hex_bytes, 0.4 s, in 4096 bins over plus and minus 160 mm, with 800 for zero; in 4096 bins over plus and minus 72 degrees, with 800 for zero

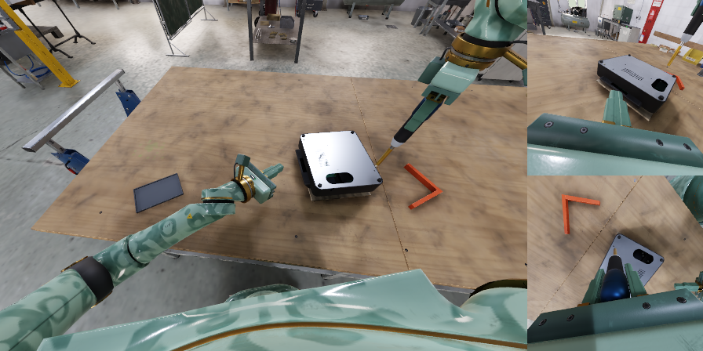R 343 258 325, 0 100 -2, -69 -1 -72, 35. L 44 424 313, 71 25 65, 68 0 -74, 0. Base. Head -9 56. Camera 530, 0 83 56, 100 0 0

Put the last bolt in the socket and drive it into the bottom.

82D7DD82E800800800FFF800800800800800800FFF800800800800800
